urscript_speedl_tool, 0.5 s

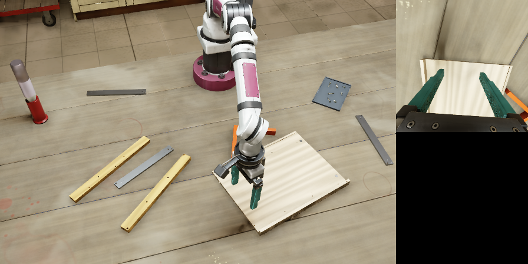R 120 853 562, 1 100 -1, -49 2 87, 76. Camera 1668, 0 74 67, 100 0 0

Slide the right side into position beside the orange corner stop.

speedl(in_tool([0.048, 0.021, 0.033, -0.01, 0.00, 0.00]), a=5)
rq_move(12)
